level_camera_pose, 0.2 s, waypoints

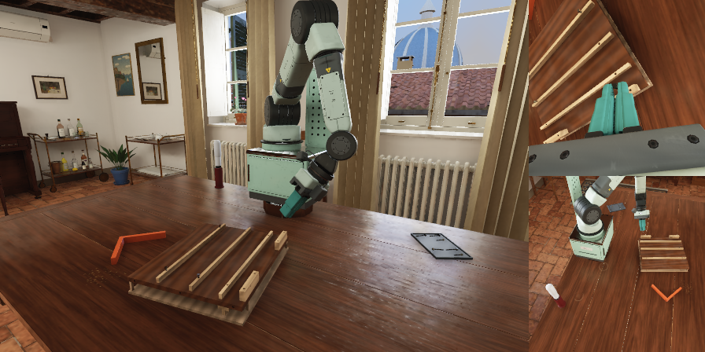R 60 280 722, -59 80 10, 62 37 69, 6. Camera 406, 0 24 97, 100 1 0
R515570431441580510562537569006

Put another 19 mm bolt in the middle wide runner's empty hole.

R504571433442580516552521583004
